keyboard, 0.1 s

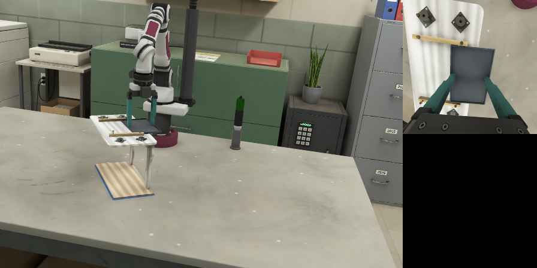R -166 463 1441, 0 100 0, 89 0 45, 71. Camera 669, 3 32 95, 100 -9 0

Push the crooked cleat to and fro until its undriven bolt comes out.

> z9
